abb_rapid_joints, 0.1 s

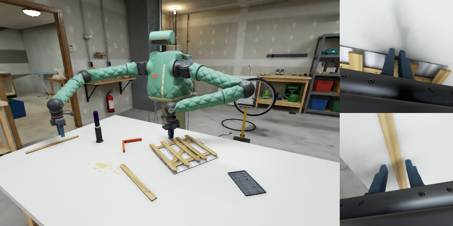R joints 82 42 -98 79 -94 75 48, 907 -319 55, 1 0 -100, 18 98 0, 38. L joints 59 71 -86 130 -114 77 -60, 528 333 24, 0 0 -100, -85 52 0, 9. Torso joints 675. Base. Camera 1441 839 539, -83 -47 -31, -49 87 0
T_ROB_R: MoveAbsJ [81.8,42.5,-98.2,78.6,-94.0,74.8,47.5], vmax, fine, tool0;
T_ROB_R: g_MoveTo 37.7;
T_ROB_L: MoveAbsJ [59.2,70.6,-85.6,129.6,-114.4,77.3,-60.1], vmax, fine, tool0;
T_ROB_L: g_MoveTo 9.4;
Set_torso [675.3];
Set_base [0.0,0.0,0.0];

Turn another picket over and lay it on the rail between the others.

T_ROB_L: MoveAbsJ [59.2,70.7,-85.5,129.3,-114.4,77.2,-60.4], vmax, fine, tool0;
T_ROB_L: g_MoveTo 9.7;
